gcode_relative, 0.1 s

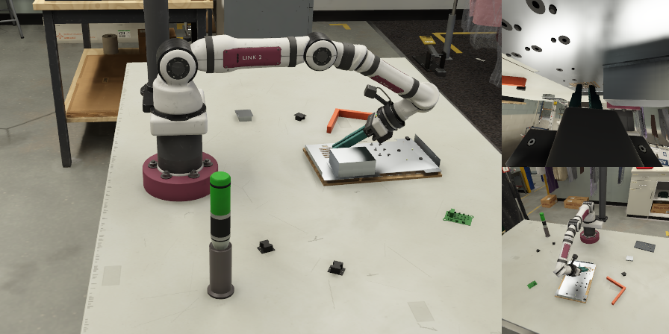R 383 94 790, -72 28 -64, -37 -93 1, 12. Camera 1 -1324 1496, 11 88 -47, 99 -11 2

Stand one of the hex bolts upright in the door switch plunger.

G91 G1 X-2.0 Y2.5 Z6.1
